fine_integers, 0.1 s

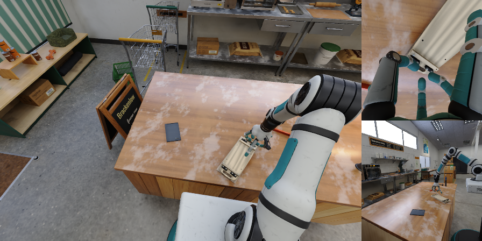R 570 -162 76, 4 6 -100, 73 68 8, 28, tips 0 -22 133, 112 -37 129, 13 17 132, -13 18 133, -112 -36 130. Base. Camera 17 197 900, 61 9 -78, 15 -99 0
56951,-16230,7592,12446,28671,1190,2781,0,-2179,13263,11219,-3658,12948,1331,1743,13228,-1261,1803,13252,-11245,-3645,12960,0,0,0

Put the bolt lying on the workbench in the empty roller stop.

57111,-16139,7500,6853,30435,627,2785,0,-2182,13256,11242,-3669,12926,1343,1749,13223,-1261,1815,13246,-11262,-3632,12948,1,6,-1
